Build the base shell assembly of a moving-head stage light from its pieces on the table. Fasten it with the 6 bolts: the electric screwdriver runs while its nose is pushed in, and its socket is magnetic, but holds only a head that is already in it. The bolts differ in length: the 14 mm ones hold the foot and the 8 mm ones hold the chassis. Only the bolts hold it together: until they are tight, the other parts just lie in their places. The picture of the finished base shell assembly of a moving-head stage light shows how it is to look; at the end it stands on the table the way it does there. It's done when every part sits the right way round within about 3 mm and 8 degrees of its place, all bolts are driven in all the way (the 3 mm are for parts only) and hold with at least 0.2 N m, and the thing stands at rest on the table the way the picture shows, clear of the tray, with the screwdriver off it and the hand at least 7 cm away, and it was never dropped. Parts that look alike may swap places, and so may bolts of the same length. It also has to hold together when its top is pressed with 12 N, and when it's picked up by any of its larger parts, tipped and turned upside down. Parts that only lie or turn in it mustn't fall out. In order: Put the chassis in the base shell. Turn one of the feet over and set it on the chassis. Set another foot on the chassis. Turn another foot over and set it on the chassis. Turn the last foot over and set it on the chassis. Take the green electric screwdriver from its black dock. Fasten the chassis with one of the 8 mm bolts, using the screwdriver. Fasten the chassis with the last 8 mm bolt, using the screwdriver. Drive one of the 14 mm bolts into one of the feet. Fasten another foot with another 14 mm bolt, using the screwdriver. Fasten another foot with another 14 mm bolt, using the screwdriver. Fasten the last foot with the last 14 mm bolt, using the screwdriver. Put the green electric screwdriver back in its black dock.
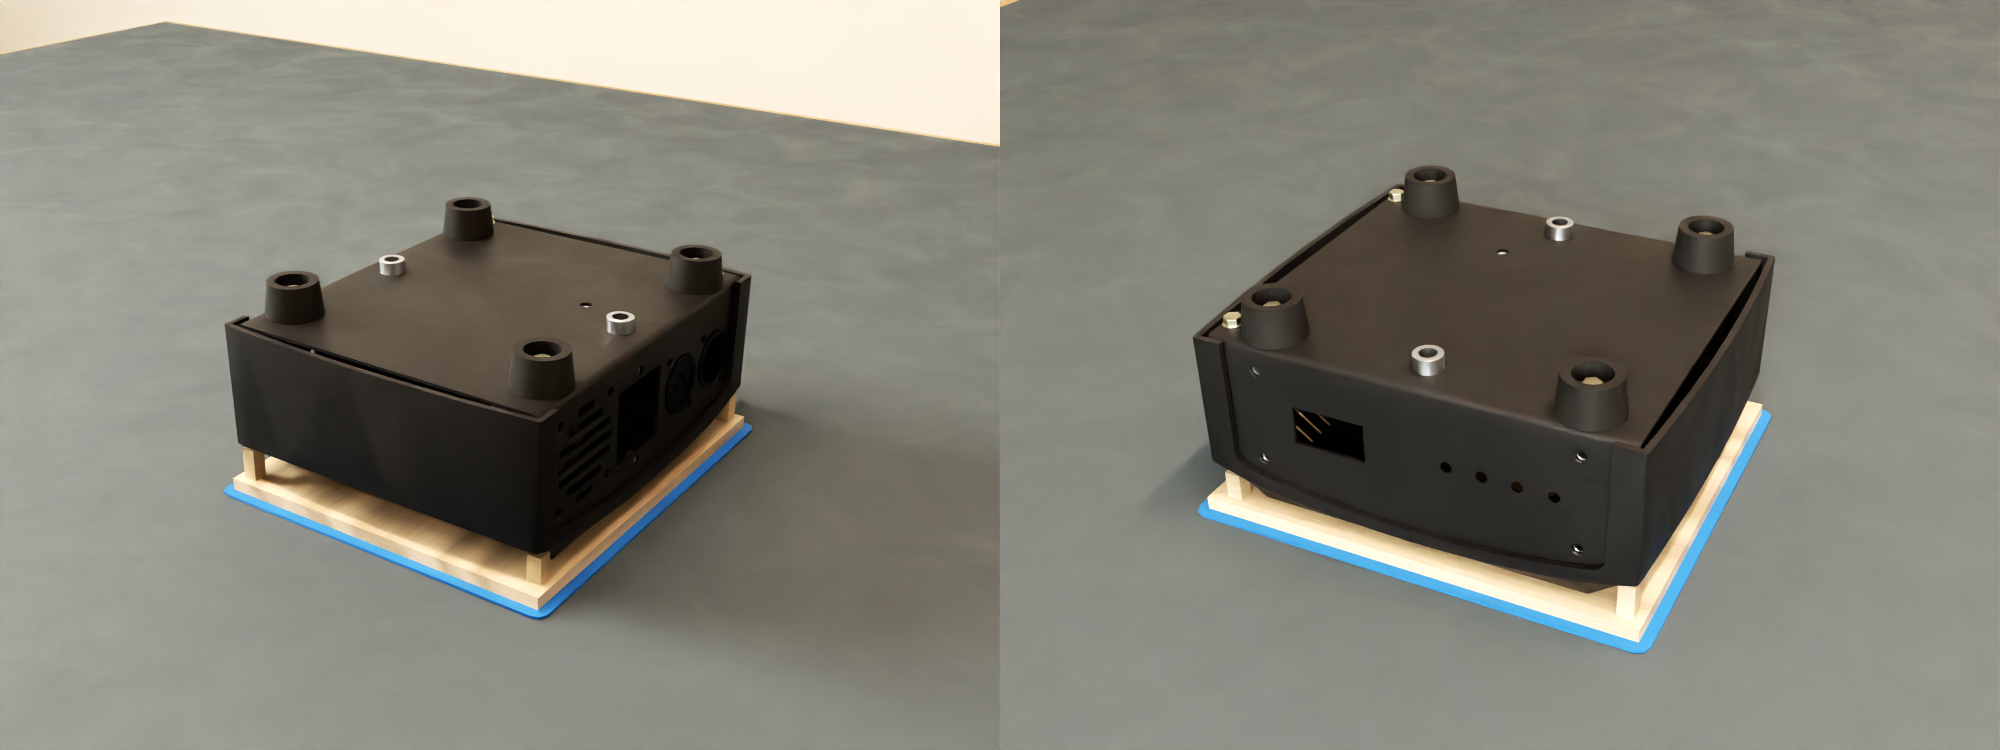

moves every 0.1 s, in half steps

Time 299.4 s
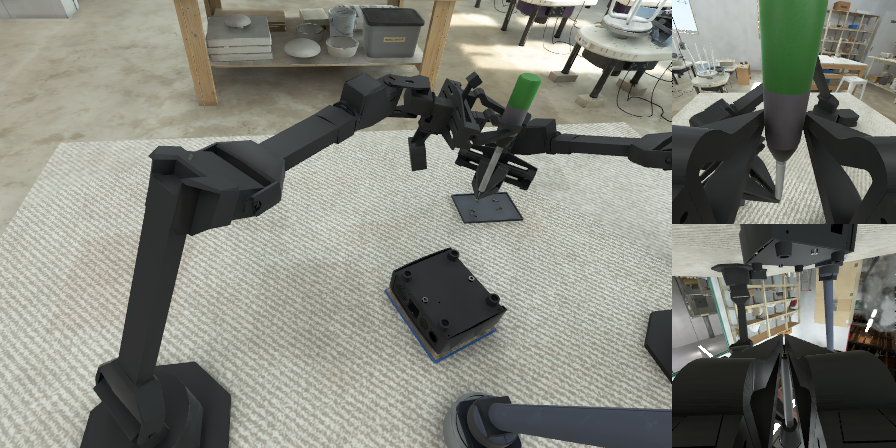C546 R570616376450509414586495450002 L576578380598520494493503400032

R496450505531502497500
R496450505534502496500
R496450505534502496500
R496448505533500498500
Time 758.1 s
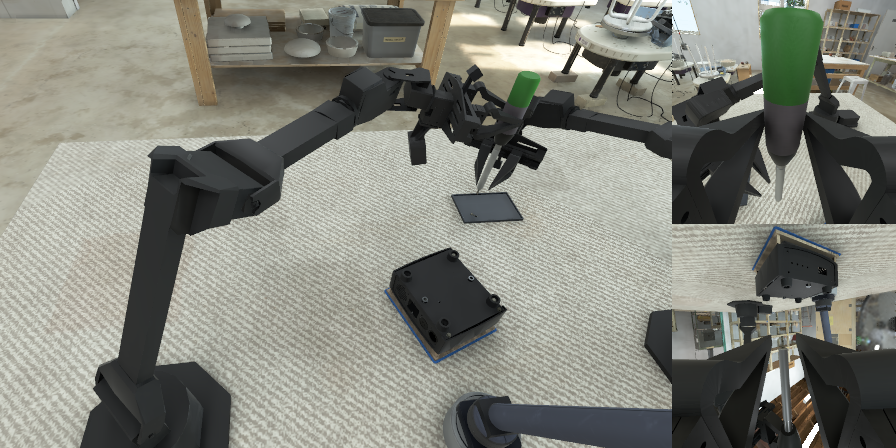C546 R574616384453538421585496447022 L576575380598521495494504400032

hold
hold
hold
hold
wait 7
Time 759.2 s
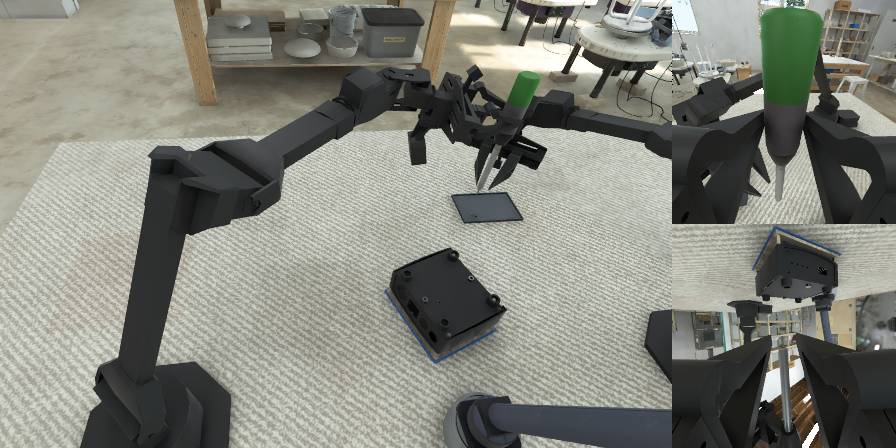C546 R574616384453538421585496447022 L576575380598521495494503400032

hold
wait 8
L495466496
R503482503504504500500 L488456487505504493500
R507478505508510495500 L477446476505508491500
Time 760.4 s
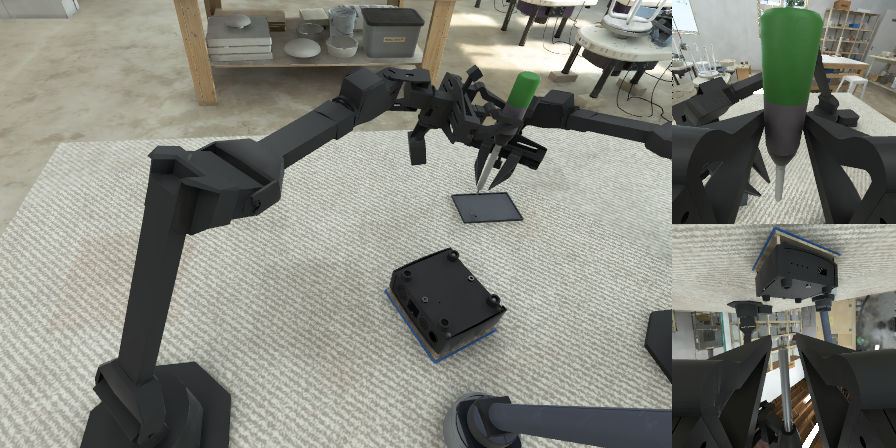C546 R574616384453539421585495447022 L575575380598521494493504400032

R513484511512520485500 L461450461505516491500
R518486520518528477500 L445454449505522491500
R522494526521536467500 L430456436506530490500
R523506530522542461500 L421464428506536490500
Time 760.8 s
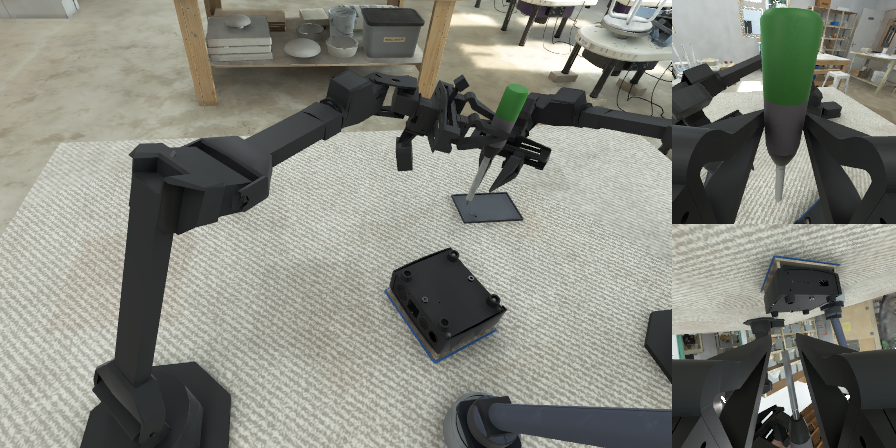C546 R577619387450549429576486437022 L570578375596521483482504402032

R523510530523544457500 L416472422504540491500
R519510529523544457500 L415478420503542493500
R519510529525544458500 L415480420503544493500
R517510528525542458500 L418484419503544493500
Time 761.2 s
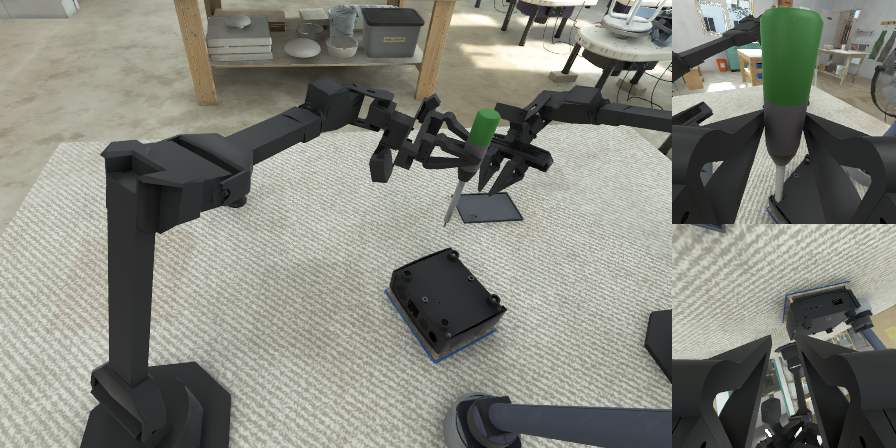C546 R580625391450568447552474419022 L558582364590521461460503408032

R515510527526542456500 L417486421503544493500
R514508529526542456500 L417488421505542493500
R511504532527542459500 L423490427505538493500
R510502536527542459500 L432494437505534493500
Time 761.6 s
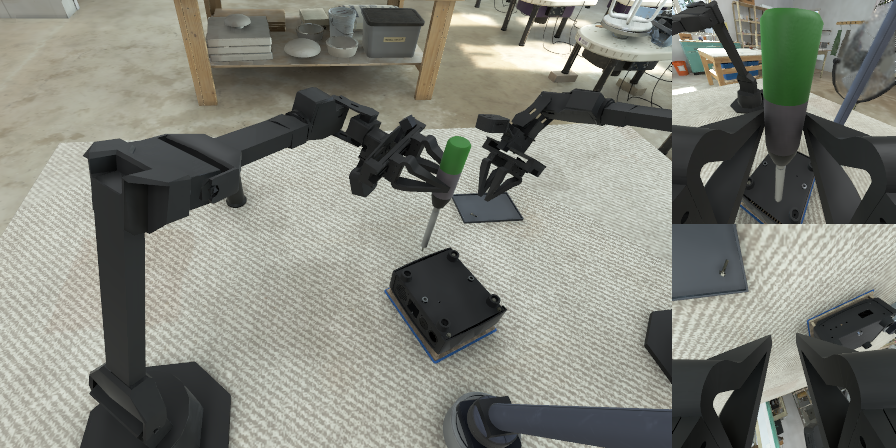C546 R583632397463587468518473406022 L545587351577520439437502422032

R510512534525542458500 L451506455502526494500
R510522534524540456500 L468518472499516497500
R508524533524540456500 L482516485499508497500
R508530533522540455500 L491512495
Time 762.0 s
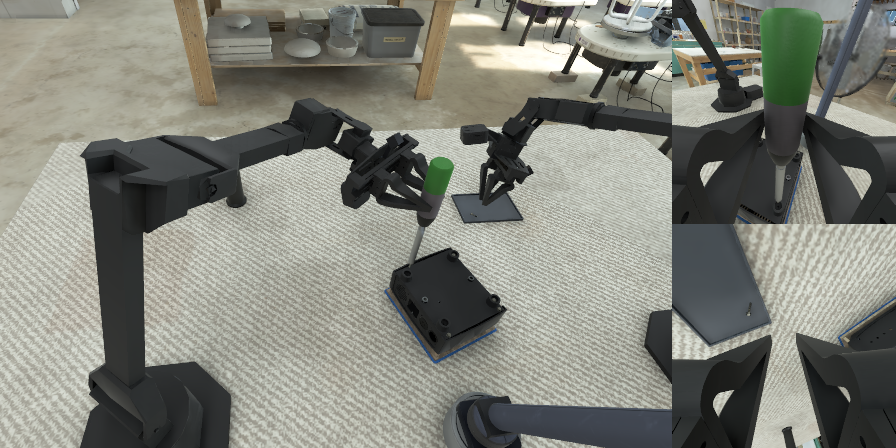C546 R586638401483597484487481403022 L540592347570519432430502428032

R509530531520540454500 L496504499
R508526533520540454500
R509522531519536456500
R506518528519532462500
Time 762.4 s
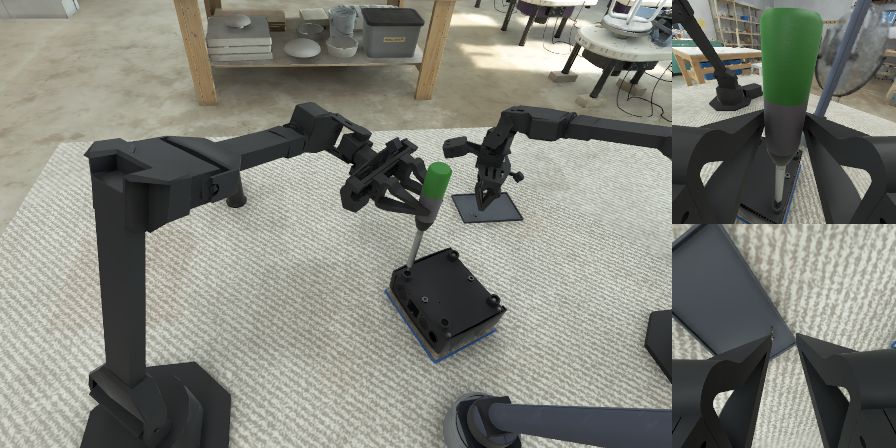C546 R588644405504600493464495407022 L540593347570519431430501429032

R504512523516524470500
R500504517512516479500
R498496512509508488500
R495490509506504496500
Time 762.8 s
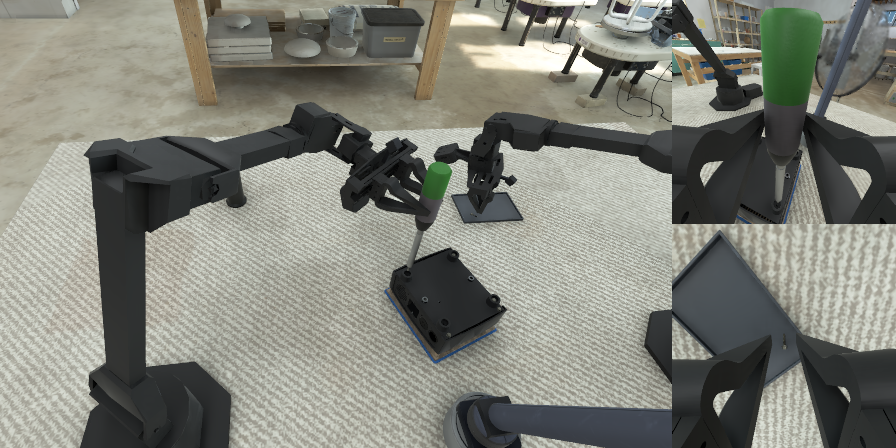C546 R590647407518598498453507412022 L540593347570519431430501429032

hold
hold
hold
hold
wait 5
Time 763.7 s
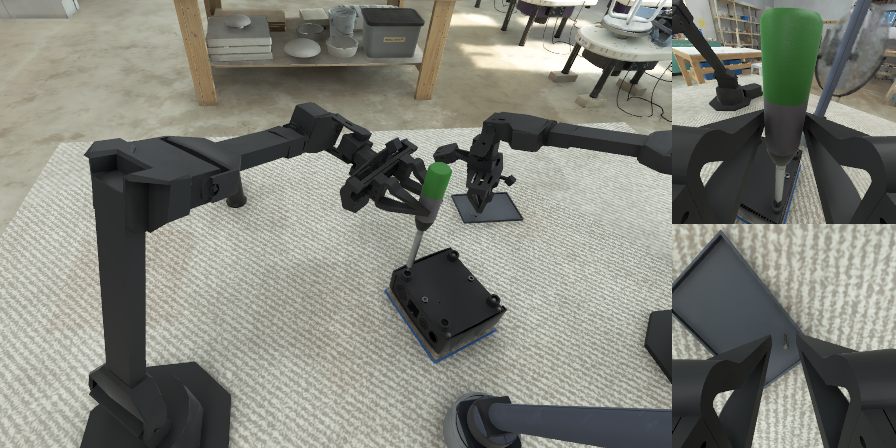C546 R590648407519598498453508412022 L540593347570519431430501429032

hold
hold
hold
hold
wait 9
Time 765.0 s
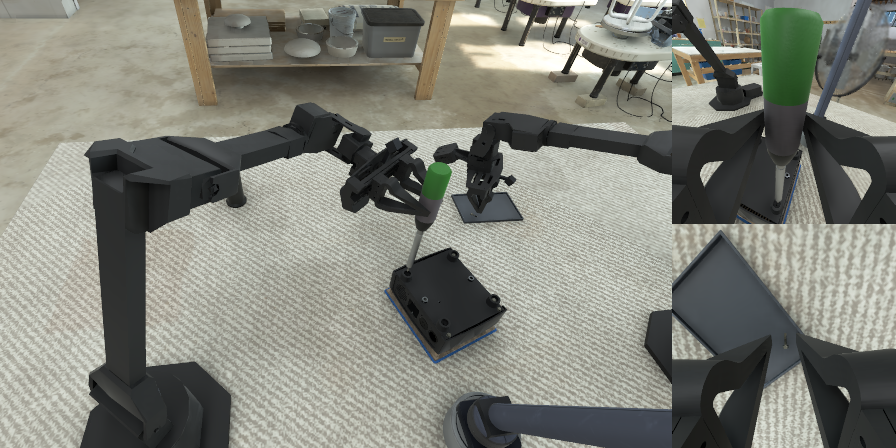C546 R590648407519598498453508412022 L540593347570519431430501429032

hold
hold
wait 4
L500490500
L500492500
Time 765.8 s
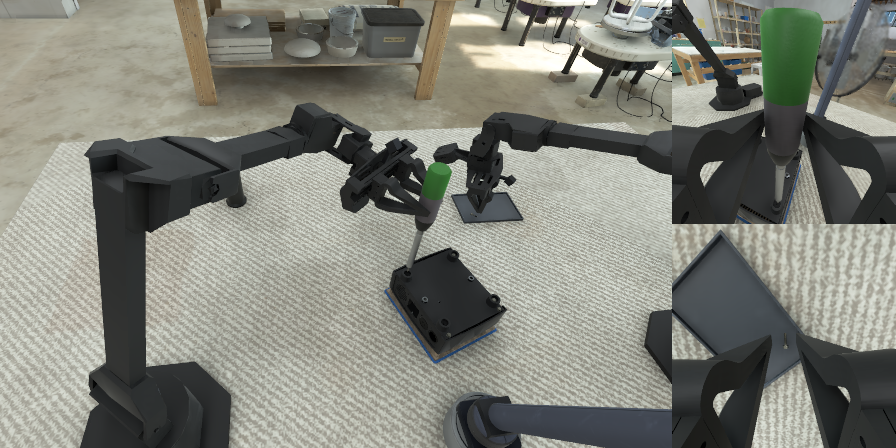C546 R590648407519598498453508412022 L540593347570519431430501429032

L501496498
L501500496
L503504497
L503506497
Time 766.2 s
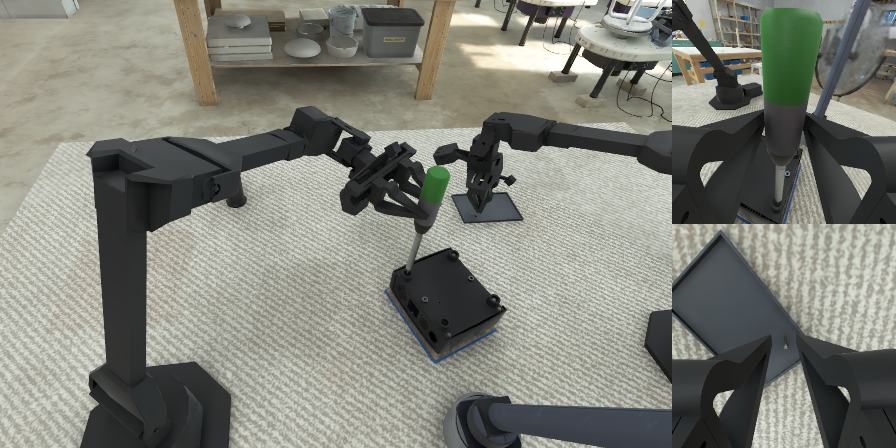C546 R590648407519598498453508412022 L540595346570519431430501429032

L503504497
L503500497
L505492498
L506486500502500494500
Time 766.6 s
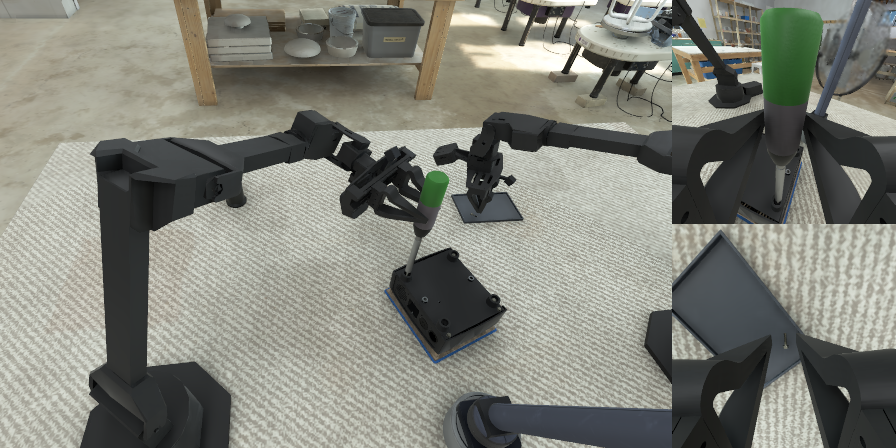C546 R590648407519598498453508412022 L540597347570519432430501428032

L507482503
L505480504
L501476503
L496468499505500493500
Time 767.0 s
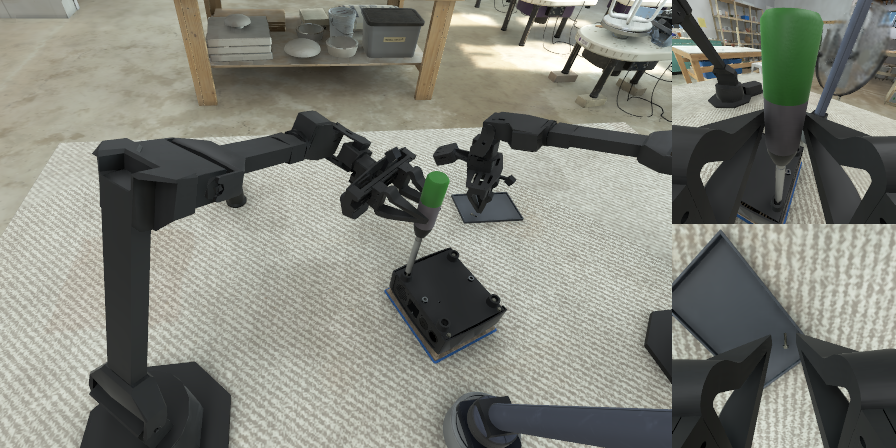C546 R590648407519598498453508412022 L540597347570519431430501429032

L494466493
L497466492507500492500
L500472494505500493500
L503480499
L506484502
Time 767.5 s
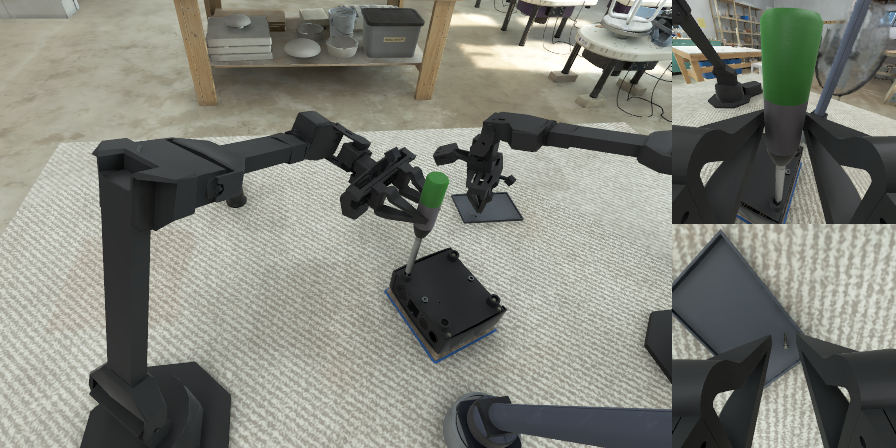C546 R590648407519598498453508412022 L540597346570519431430501429032

L504484506
L502486505504500495500
L499486502
L498488499504500495500
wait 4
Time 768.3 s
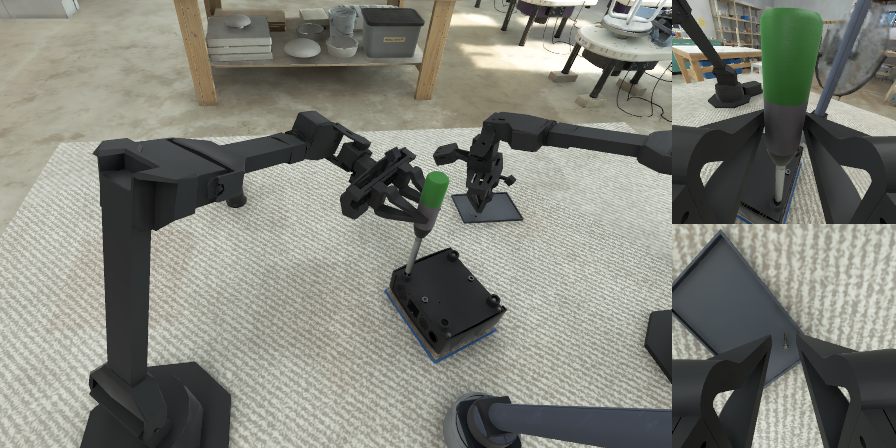C546 R590648407519598498453508412022 L540597347570519431430501429032

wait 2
L498476499
L497460497507500492500
L501460498
L506468500505500493500
L506476500502500494500
L506484500
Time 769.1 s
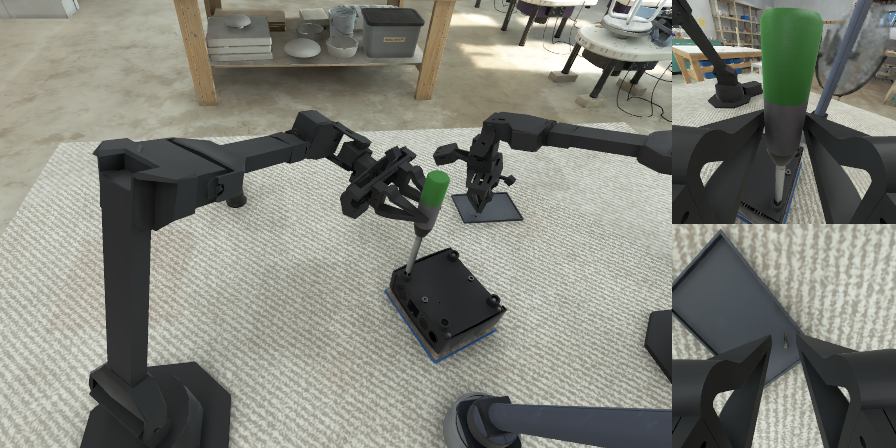C546 R590648407519598498453508412022 L540597347570519431430501429032

L503488499
L499488502
L496480499
L495468496505500493500
L496464494
L498464493
L502468494
L504476500
L505480504504500495500
L502482507
L499478504
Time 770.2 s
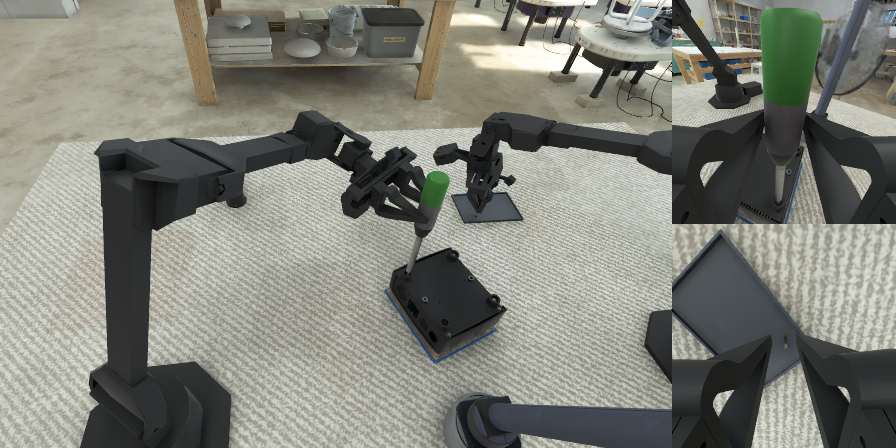C546 R590648407519598498453508412022 L540597347570519431430502429032

L495472496
L496478494
L500490496501500498500
L501496496
L501496496501500498500
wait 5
L501488496503500497500
L501468496506500496500
L498458495507500494500
L496458494
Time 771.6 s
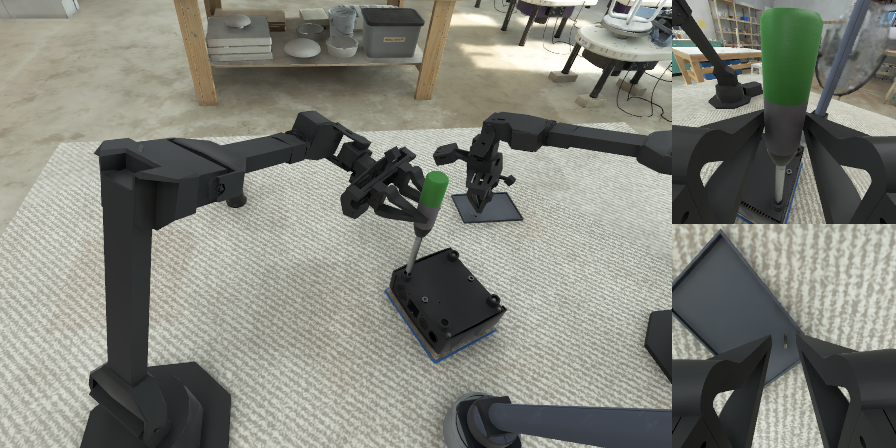C546 R590648407519598498453508412022 L540597347570519431430501429032

L495466496504500495500
L496478499502500494500
L498482499
L498472493505500493500
L500470494
L505476498
L507480503
L507480505504498495500
L503478503
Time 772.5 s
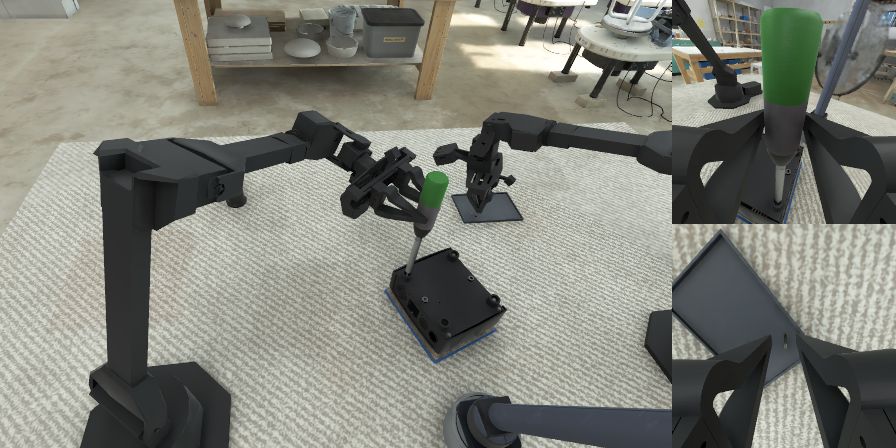C546 R590648407519598498453508412022 L540597347570519431430501429032

L498472499504500495500
L496468494505500493500
L497468490
L501472492
L503480497504500495500
L506486502
L505488504
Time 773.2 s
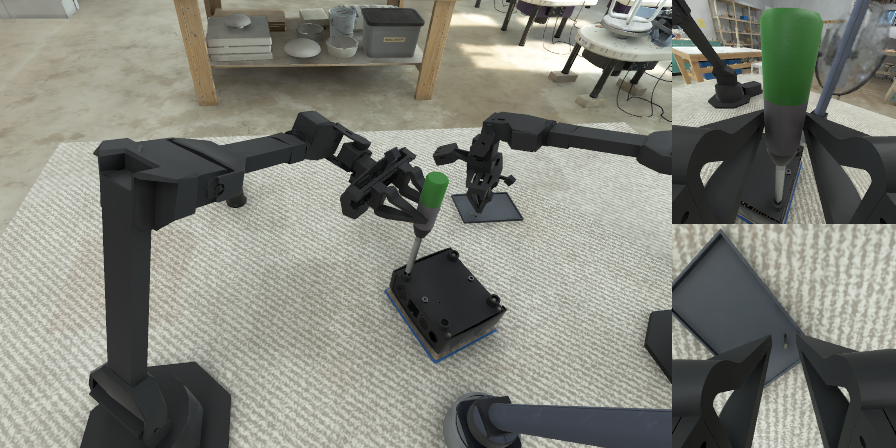C546 R590648407519598498453508412022 L540597347570519431430501429032

L502490505501500496500
hold
hold
hold
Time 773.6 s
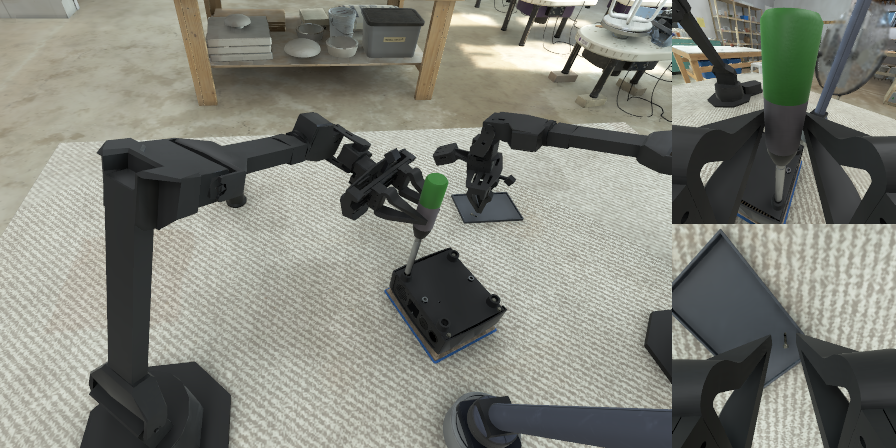C546 R590648407519598498453508412022 L540598347570519431430501429032

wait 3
L500480500504498495500
L499478497
L499486497
L499494497501500496500
L498496499
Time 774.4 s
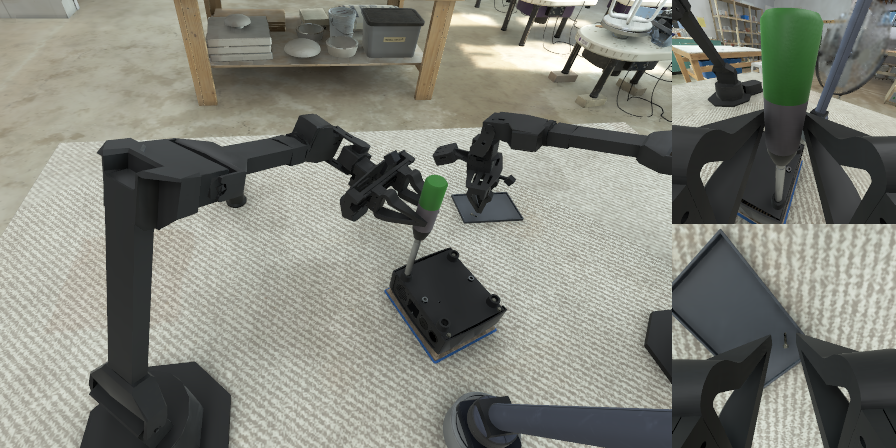C546 R590648407519598498453508412022 L540599347570519431430501429032

L500496500501500498500
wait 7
L500490496
L498478489504500495500
L501474487
L502480494
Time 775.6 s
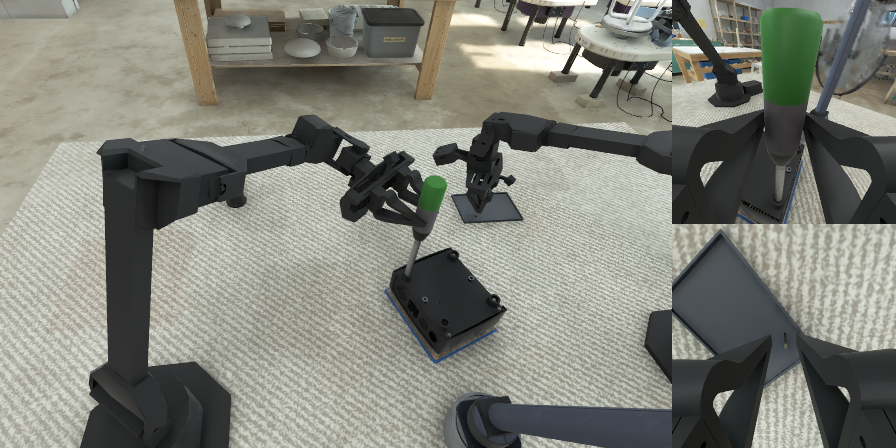C546 R590648407519598498453508412022 L540599347570519431430502429032

L506484500
L504486506
L502486507
L499486508503500497500
L495482502
L491476496
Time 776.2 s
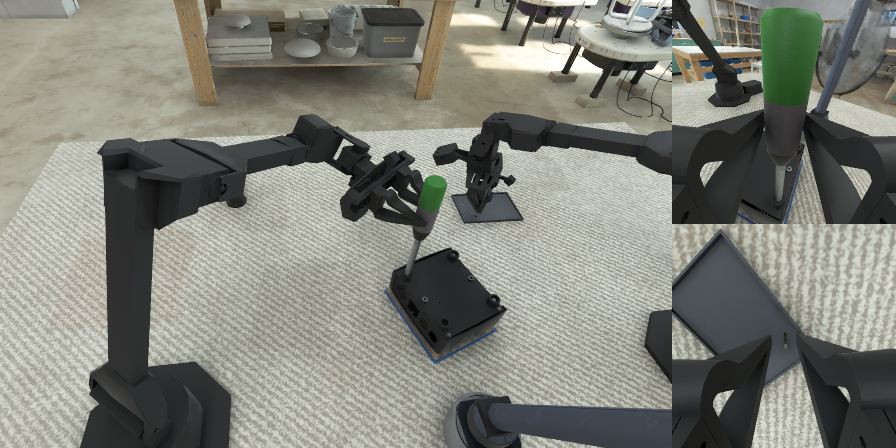C546 R590648407519598498453508412022 L540599347570519431430501429032

L492472493
L494472489
L499472491504500495500
L504478495
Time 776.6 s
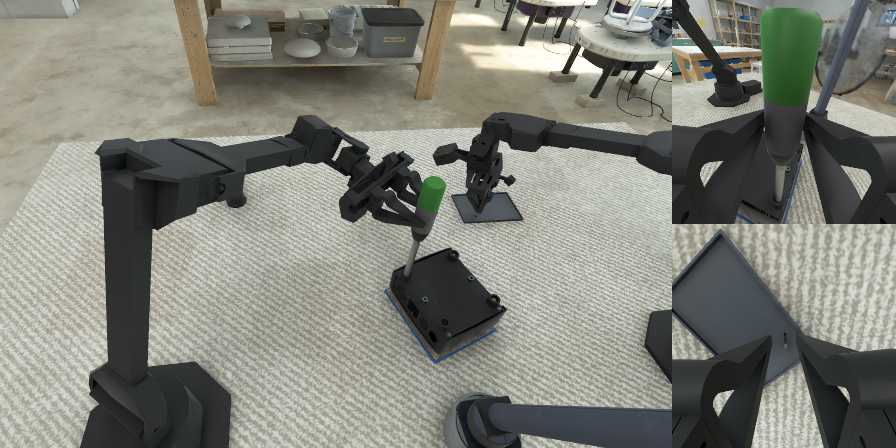C546 R590648407519598498453508412022 L539599346570519431430501429032

L508482501
L507484503
L507486505
L503486508501500496500
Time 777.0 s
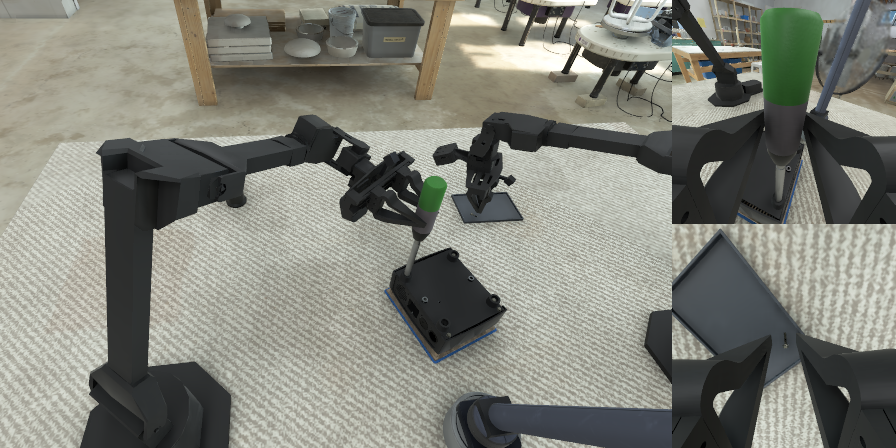C546 R590648407519598498453508412022 L540599347570519431430501429032

L499482504
L494476498504500495500
L493472495
L495470492
L497472492
L500474496
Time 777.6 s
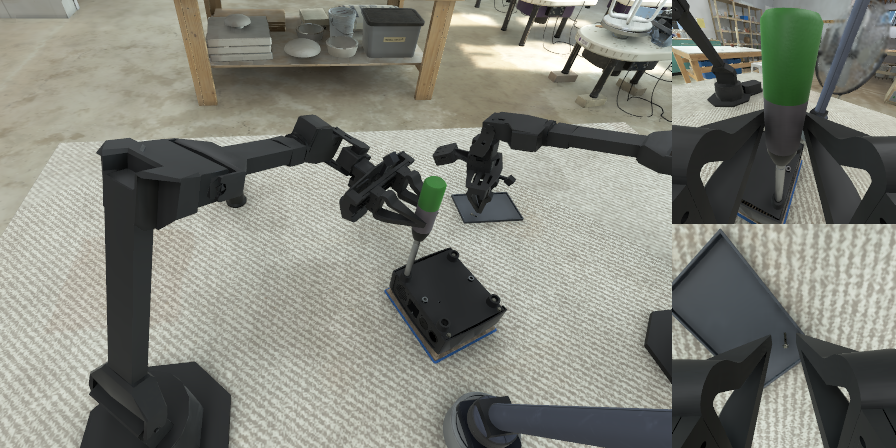C546 R590648407519598498453508412022 L539599347570519431430502429032

L501476496
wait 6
L503480499
L503490499501500498500
L503498499500500500500
L501506498499500502500
L501514498
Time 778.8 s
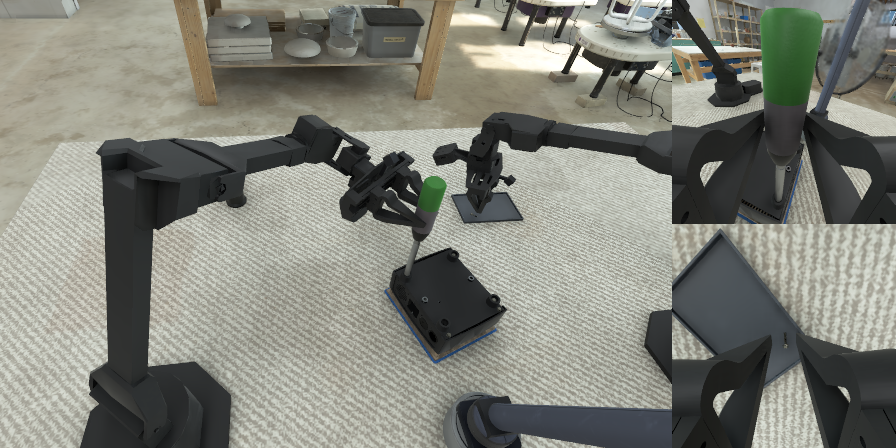C546 R590648407519598498453508412022 L540599347570519431430502429032

L501520498499500504500
L499522497498502506500
L499522497
L499522497500502506500
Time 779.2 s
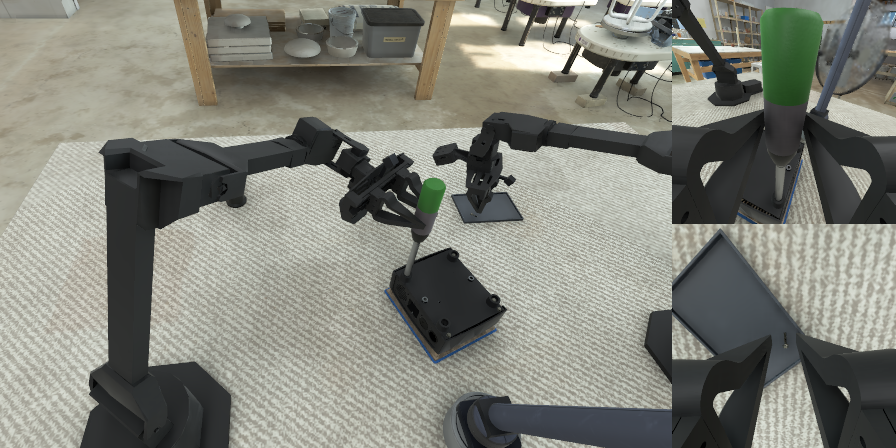C546 R590648407519598498453508412022 L540600347570518431430501429032

hold
hold
hold
L500522496
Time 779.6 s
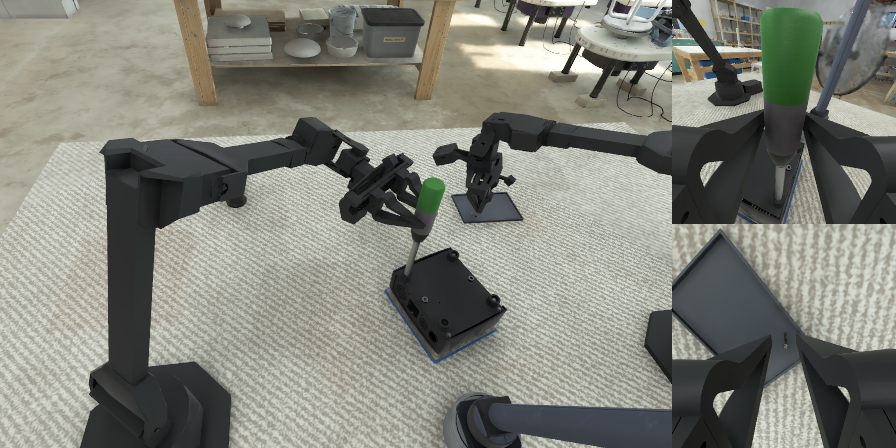C546 R590648407519598498453508412022 L540600347570518431430501429032

hold
hold
hold
hold
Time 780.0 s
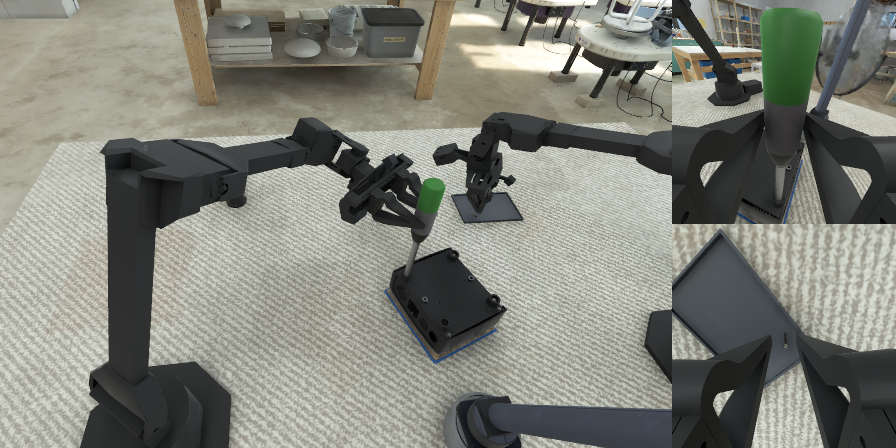C546 R590648407519598498453508412022 L540600347570518431430501429032

hold
hold
hold
hold
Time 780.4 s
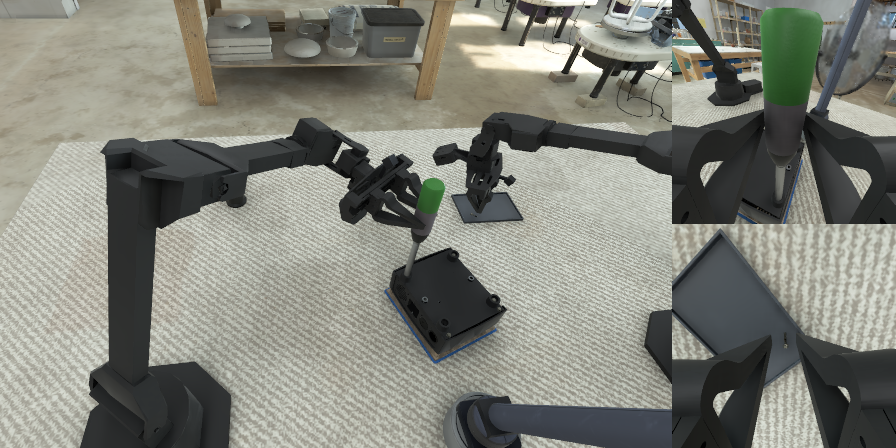C546 R590648407519598498453508412022 L540601347570518431430501429032

hold
hold
hold
L498514493502502505500
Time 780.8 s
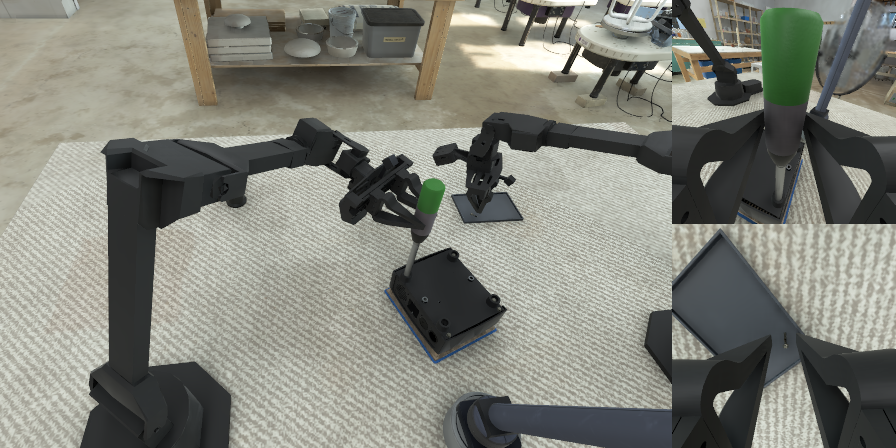C546 R590648407519598498453508412022 L540601347570518431430501429032

L495504490505502504500
L495502490
L497504492
L498506495
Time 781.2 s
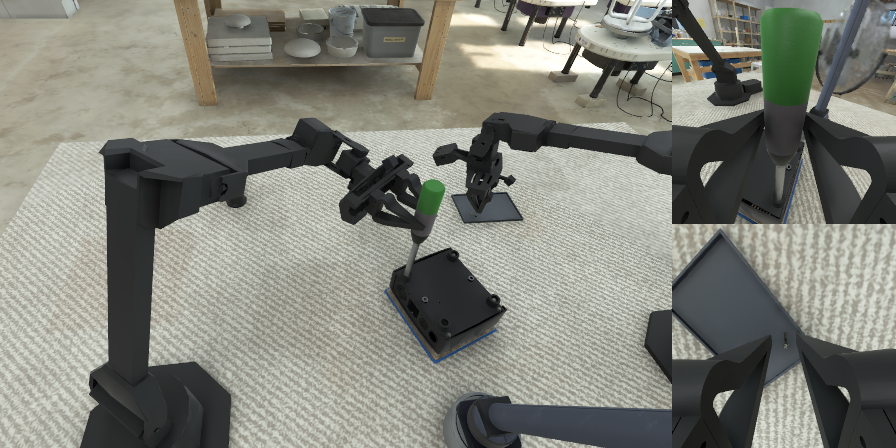C546 R590648407519598498453508412022 L539601347570519431430502429032

L498510495
L498514495
L497516497500502506500
L499518497
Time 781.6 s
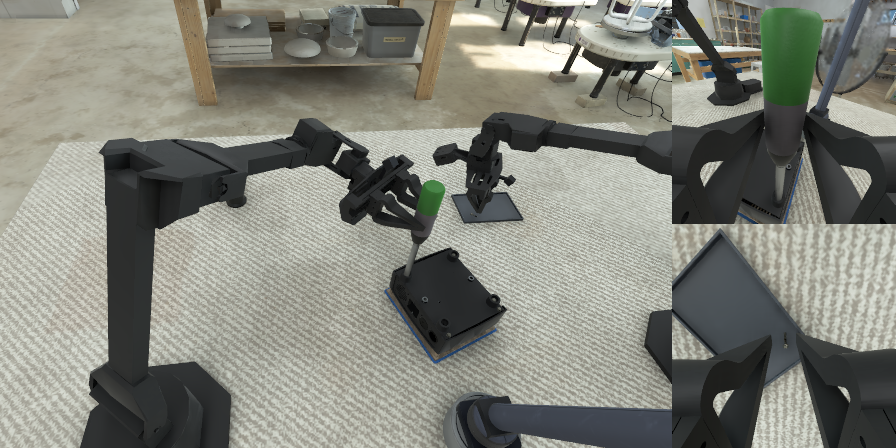C546 R590648407519598498453508412022 L539601346570519431430502429032

L499520497
L499522497497502507500
hold
L499522497
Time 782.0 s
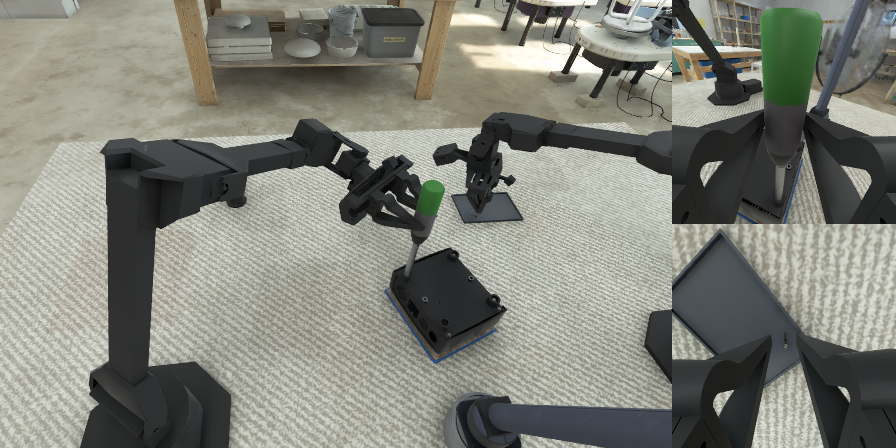C546 R590648407519598498453508412022 L539601347570519431430501429032

hold
hold
L500522496
hold
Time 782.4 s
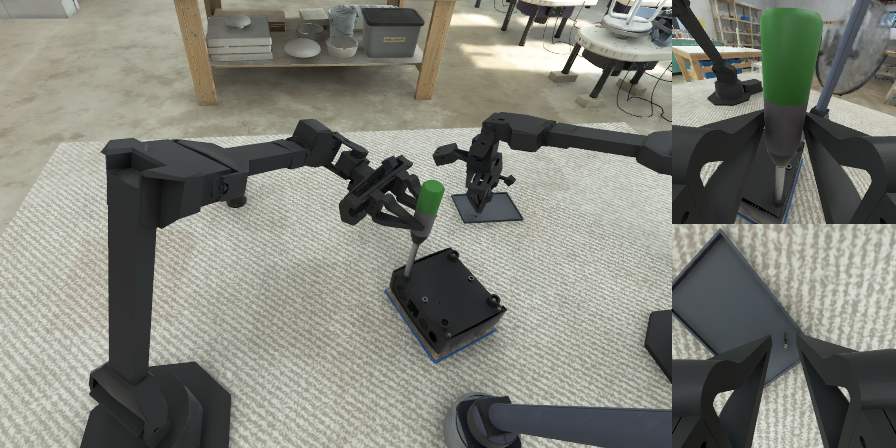C546 R590648407519598498453508412022 L539601347570518431430501429032

L498524495
hold
hold
hold
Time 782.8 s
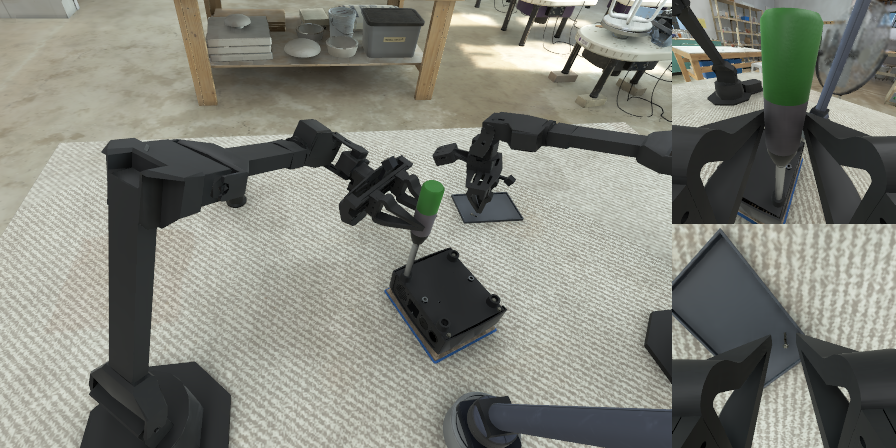C546 R590648407519598498453508412022 L539601347570518431430501429032

hold
hold
hold
hold
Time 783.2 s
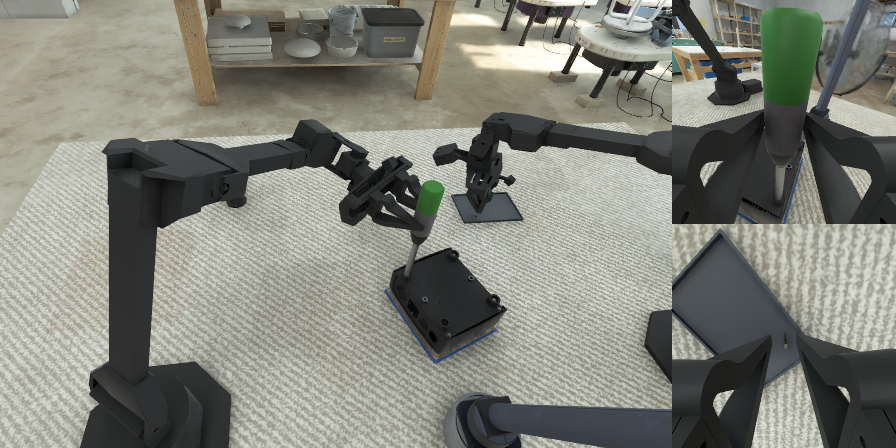C546 R589648407519598498453508412022 L539601347570518431430501429032

hold
hold
L498524495
hold
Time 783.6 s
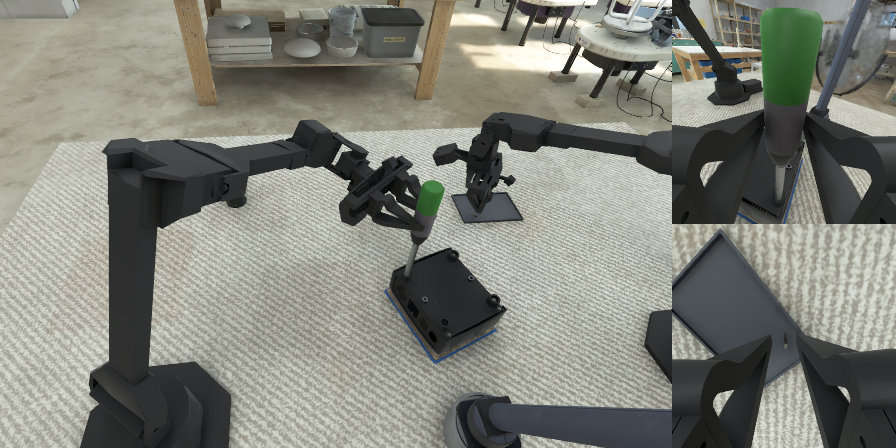C546 R589648407519598498453508412022 L539601347570518431430501429032

hold
hold
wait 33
R497486503503500503497
R497490503501500503507 L498520495502502507500
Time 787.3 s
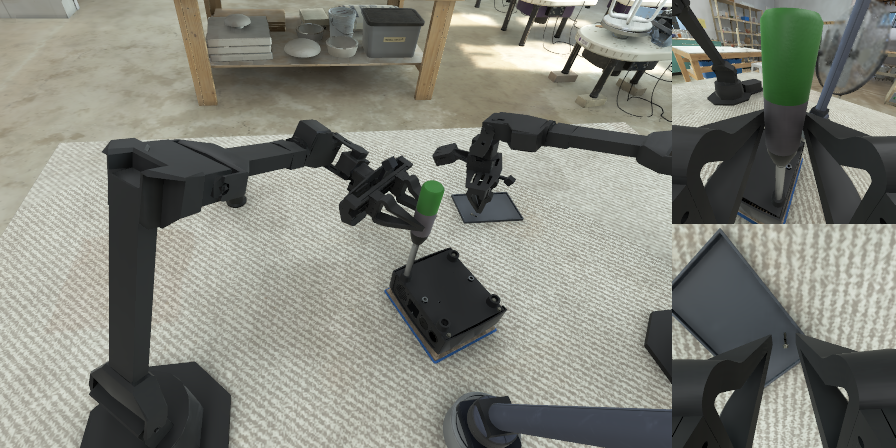C546 R589648407519598498453508412019 L539601347570518431430501429032

R499498504501502503494 L498512495502502505500
R499506502 L497500497503502503500
R501514503501502503494 L499486497506502500500
R502518501 L499474497507502498500
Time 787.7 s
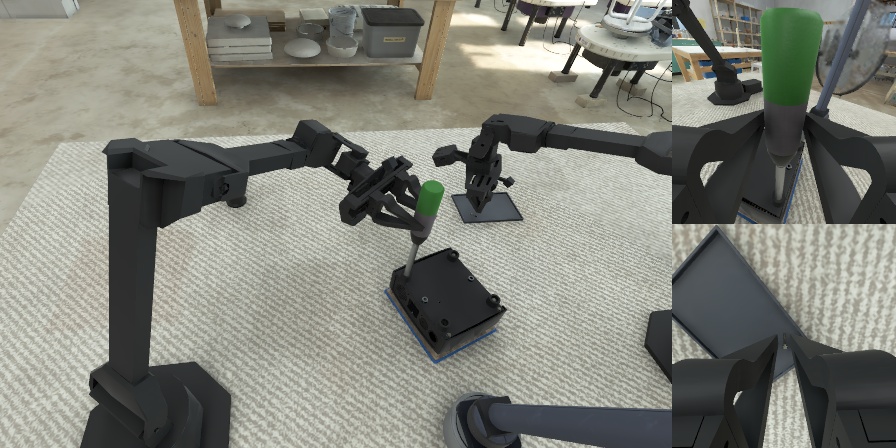C546 R589649407519598498453508412011 L539601347570518431430501429032

R501516503 L499466497508502497500
R501512503 L499460497508500495500
R500508504 L501454498507500492500
R500506504499502502500 L501440498
